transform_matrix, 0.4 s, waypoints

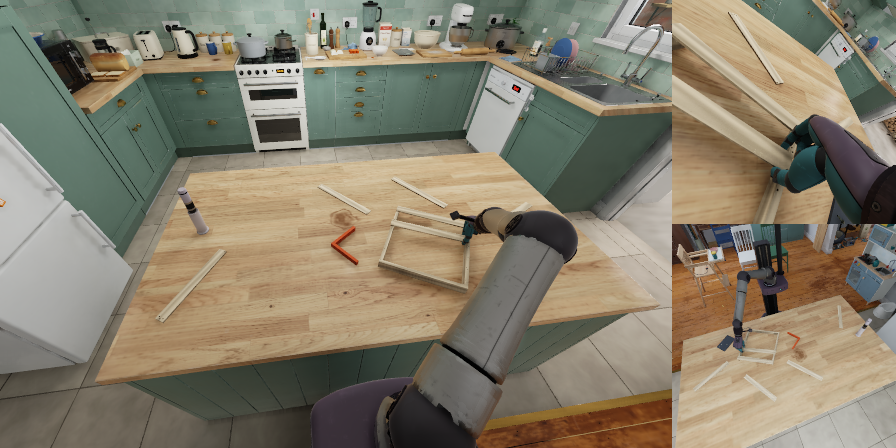R 622 -433 41, 0 0 -100, 90 -44 0, 16, tips 15 25 124, 15 68 125, 6 43 66, -10 41 59, -21 40 53. Base. Camera 23 141 789, 70 -9 -71, -13 -99 0
matrix: 0.440 0.898 0.001 0.622 0.898 -0.440 0.001 -0.433 0.002 0.001 -1.000 0.041; gripper: 0.016; thumb: 0.015 0.025 0.124; index: 0.015 0.068 0.125; middle: 0.006 0.043 0.066; ring: -0.010 0.041 0.059; little: -0.021 0.040 0.053
base: 0.000 0.000 0.000

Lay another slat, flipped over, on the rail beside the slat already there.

matrix: 0.440 0.898 0.007 0.623 0.897 -0.440 0.025 -0.431 0.025 -0.004 -1.000 0.066; gripper: 0.001; thumb: 0.015 0.033 0.123; index: 0.015 0.062 0.124; middle: 0.006 0.044 0.064; ring: -0.011 0.042 0.057; little: -0.021 0.041 0.052
